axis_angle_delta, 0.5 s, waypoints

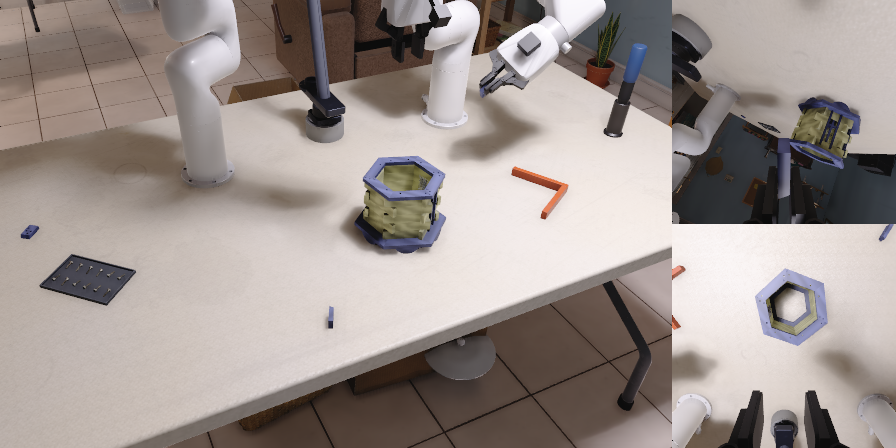R 384 0 1141, 0 1 -100, 0 -100 -1, 32. L 305 268 983, -5 -83 -55, 87 24 -43, 8. Camera 1307 -566 1572, -72 33 -62, 42 91 0

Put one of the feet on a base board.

left position: 5.7 -12.4 4.4; rotation: -0.45 0.80 0.40 34.1; gripper: 0.0
